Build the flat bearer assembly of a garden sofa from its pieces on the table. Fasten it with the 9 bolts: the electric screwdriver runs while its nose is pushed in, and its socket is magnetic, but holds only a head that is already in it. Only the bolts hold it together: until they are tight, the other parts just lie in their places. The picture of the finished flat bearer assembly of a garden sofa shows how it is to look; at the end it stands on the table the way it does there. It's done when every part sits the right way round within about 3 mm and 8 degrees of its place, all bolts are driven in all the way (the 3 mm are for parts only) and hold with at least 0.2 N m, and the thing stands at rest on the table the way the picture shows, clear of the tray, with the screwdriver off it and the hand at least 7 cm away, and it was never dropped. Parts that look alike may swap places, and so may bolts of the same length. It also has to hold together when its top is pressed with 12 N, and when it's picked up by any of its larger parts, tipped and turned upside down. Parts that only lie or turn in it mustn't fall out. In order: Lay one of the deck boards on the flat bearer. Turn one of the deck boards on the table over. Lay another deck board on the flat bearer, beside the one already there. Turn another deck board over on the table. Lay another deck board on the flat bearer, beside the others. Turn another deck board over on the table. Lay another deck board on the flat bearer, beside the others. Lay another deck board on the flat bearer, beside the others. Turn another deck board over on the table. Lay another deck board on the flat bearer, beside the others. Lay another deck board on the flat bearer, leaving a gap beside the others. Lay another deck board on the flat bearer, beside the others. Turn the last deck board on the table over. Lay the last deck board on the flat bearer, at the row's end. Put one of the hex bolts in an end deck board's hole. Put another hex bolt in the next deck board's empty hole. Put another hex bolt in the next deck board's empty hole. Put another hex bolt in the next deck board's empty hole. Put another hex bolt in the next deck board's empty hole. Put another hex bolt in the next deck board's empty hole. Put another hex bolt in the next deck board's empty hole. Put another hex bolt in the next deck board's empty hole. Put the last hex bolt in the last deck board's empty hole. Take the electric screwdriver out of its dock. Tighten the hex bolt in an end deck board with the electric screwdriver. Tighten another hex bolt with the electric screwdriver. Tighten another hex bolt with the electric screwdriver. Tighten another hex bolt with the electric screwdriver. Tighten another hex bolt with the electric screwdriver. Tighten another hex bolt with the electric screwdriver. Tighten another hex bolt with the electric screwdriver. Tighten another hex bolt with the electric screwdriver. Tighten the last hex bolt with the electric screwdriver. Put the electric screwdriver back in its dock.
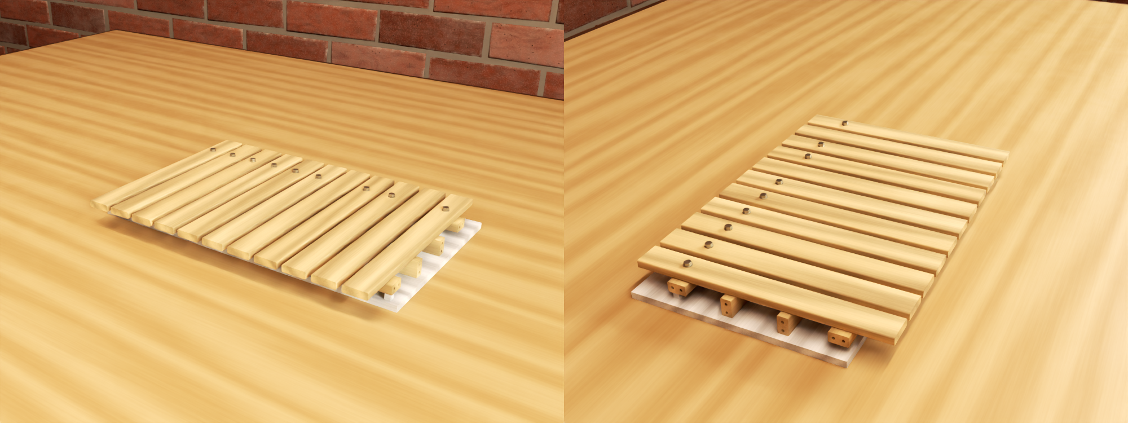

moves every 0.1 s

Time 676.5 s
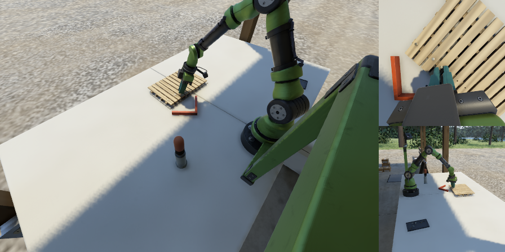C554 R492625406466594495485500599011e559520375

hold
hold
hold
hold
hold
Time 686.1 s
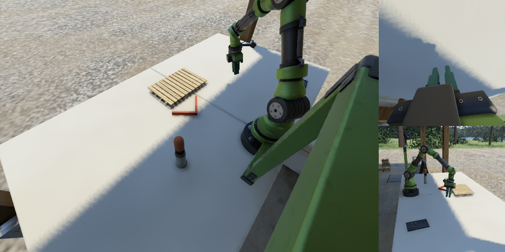C554 R578617442530595504485500599018e572518377

R554500511502500489500
R555500508502499489504
R555500506501500489500
R554500506501500489500
R554500506502500490500
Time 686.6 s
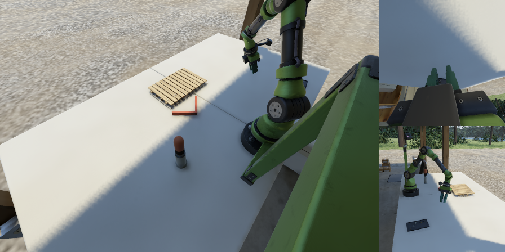C554 R607617447548587507485501599023e575520381

R556500504502500490500
R555501503502500489506
R554502502502500489504
R553502500502500489500
R554501499502500489500
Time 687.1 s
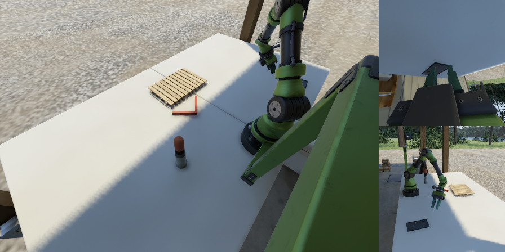C554 R636618449564576509485500599029e579525386

R554501498502500490500
R554501497501500490500
R554502495501500489500
R553503494502499489503
R553504492502500489500e508521516
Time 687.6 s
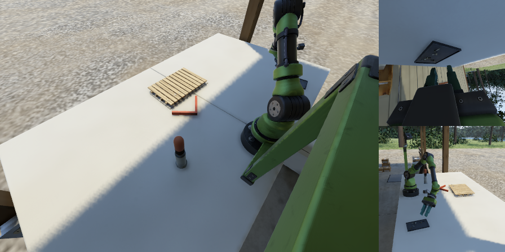C554 R662618447576564511485501599027e583533394

R553505490502500489500
R548507490502500490500
R539509493502499492500
R525508496501499495500
R513507498500500497500
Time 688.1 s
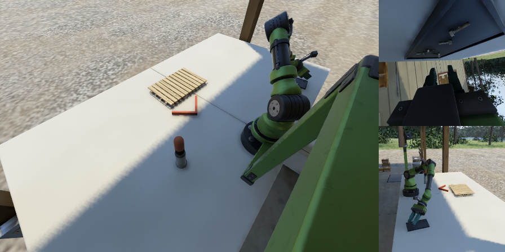C554 R688623442586550513484501599030e586547402

R505504499
hold
hold
hold
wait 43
R500502500500500500496
